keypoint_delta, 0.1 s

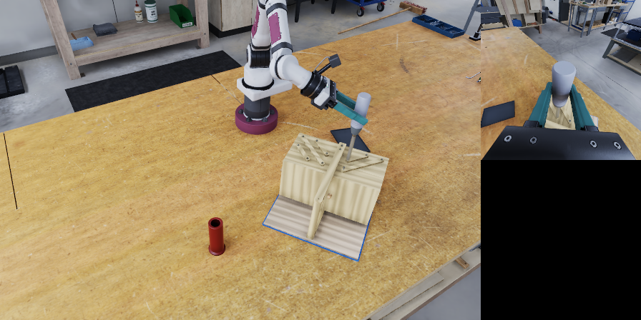R 322 555 792, 86 48 -16, -19 1 -98, 33. Camera 880, 1 67 74, 100 -1 0

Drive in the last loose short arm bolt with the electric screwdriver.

R500503500494500468507499532
